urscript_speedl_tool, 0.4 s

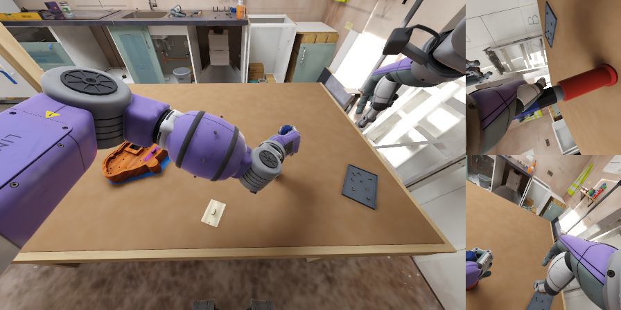R 293 217 301, 0 100 0, 34 0 94, 20, tips 15 22 124, 15 72 125, 6 44 74, -10 40 66. L 135 343 371, -11 34 93, -99 0 -12, 0, tips 54 -100 78, 23 -57 91, 5 -50 86, -12 -45 78. Base. Head 0 50. Camera 1248, 0 77 64, 100 0 0

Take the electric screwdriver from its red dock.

speedl(in_tool([0.000, 0.000, 0.000, 0.00, 0.00, 0.00]), a=5) # right
rq_move(200) # right
set_thumb([0.000, 0.000, 0.000]) # right
set_index([0.000, 0.000, 0.000]) # right
set_middle([0.000, 0.000, 0.000]) # right
set_ring([0.000, 0.000, 0.000]) # right
speedl(in_tool([0.000, 0.000, 0.000, 0.00, 0.00, 0.00]), a=5) # left
rq_move(255) # left
set_thumb([0.000, 0.000, 0.000]) # left
set_index([0.000, 0.000, 0.000]) # left
set_middle([0.000, 0.000, 0.000]) # left
set_ring([0.000, 0.000, 0.000]) # left
set_base([0.000, 0.000, 0.000])
set_head([0.00, 0.00])
